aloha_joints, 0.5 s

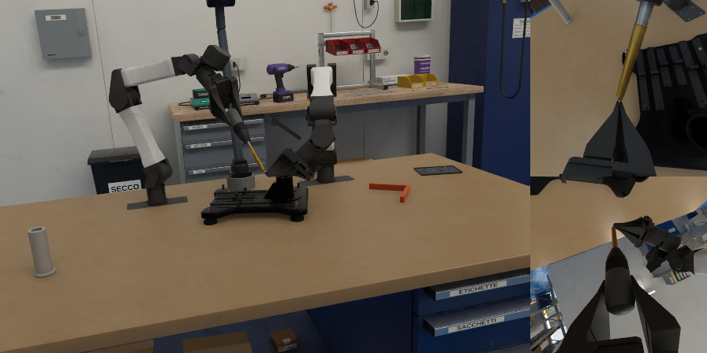R joints 60 -20 101 46 124 38, 286 -53 1045, 82 29 -49, -20 95 23, 37. L joints 21 24 89 52 45 79, 389 13 905, -8 -73 -68, -80 45 -39, 1. Camera 1686 -300 1251, -94 22 -26, 24 97 -6
[0.363, 0.415, 1.562, 0.901, 0.785, 1.377, 0.02, 1.052, -0.347, 1.762, 0.799, 2.172, 0.668, 0.50]

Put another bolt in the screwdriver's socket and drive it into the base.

[0.364, 0.412, 1.554, 0.906, 0.788, 1.379, 0.00, 1.052, -0.347, 1.762, 0.798, 2.172, 0.668, 0.37]
